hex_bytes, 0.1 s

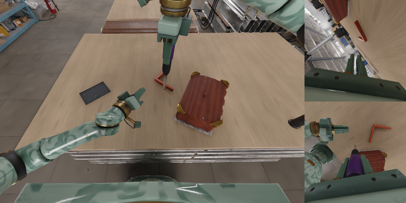R 51 234 332, 0 100 1, 31 -1 95, 34. L -48 417 337, 48 23 85, -72 66 23, 8. Base. Head 0 56. Camera 536, 0 83 56, 100 0 0

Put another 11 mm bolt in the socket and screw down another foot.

73A7627D27FC8076D4C717878557D5780854644EB1800800800800800
